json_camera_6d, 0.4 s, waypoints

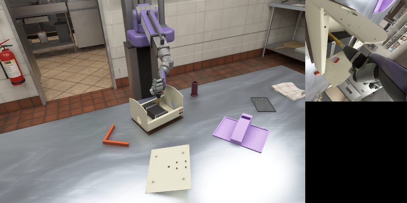R -20 -60 1111, -85 44 -29, 52 63 -58, 0, tips 37 65 102, 19 31 75, 5 29 74, -8 26 69, -19 29 65. Base. Camera 711, -6 -84 -53
{"arm": {"position": [-0.020, -0.060, 1.111], "rotation": [0.068, 0.645, 0.761, 0.524, 0.627, -0.577], "gripper": 0.000, "thumb": [0.037, 0.065, 0.102], "index": [0.019, 0.031, 0.075], "middle": [0.005, 0.029, 0.074], "ring": [-0.008, 0.026, 0.069], "little": [-0.019, 0.029, 0.065]}, "base": [0.000, 0.000, 0.000]}

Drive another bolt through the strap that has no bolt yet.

{"arm": {"position": [-0.019, -0.062, 1.112], "rotation": [0.070, 0.647, 0.759, 0.523, 0.624, -0.580], "gripper": 0.000, "thumb": [0.034, 0.075, 0.095], "index": [0.020, 0.031, 0.052], "middle": [0.006, 0.029, 0.073], "ring": [-0.009, 0.028, 0.052], "little": [-0.015, 0.030, 0.064]}, "base": [0.000, 0.000, 0.000]}
